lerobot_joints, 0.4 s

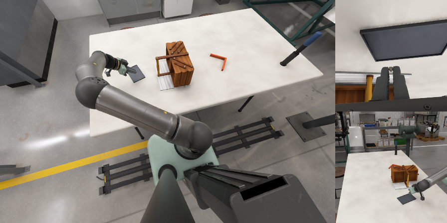R joints -61 65 -52 76 7 64 100, 604 200 62, 16 -64 -75, 97 24 0, 6. Torso joints 435. Base. Camera -10 134 662, 39 -11 -91, -28 -96 0
{"j1.pos": -61.2, "j2.pos": 64.8, "j3.pos": -52.2, "j4.pos": 75.8, "j5.pos": 6.6, "j6.pos": 64.0, "j7.pos": 100.1, "grip.pos": 5, "t1.pos": 434.6, "forward.pos": 0.0, "left.pos": 0.0, "turn_left.pos": 0.0}

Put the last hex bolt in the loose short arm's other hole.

{"j1.pos": -59.2, "j2.pos": 49.6, "j3.pos": -51.4, "j4.pos": 84.7, "j5.pos": 6.8, "j6.pos": 60.7, "j7.pos": 88.8, "grip.pos": 0, "t1.pos": 434.6, "forward.pos": 0.0, "left.pos": 0.0, "turn_left.pos": 0.0}
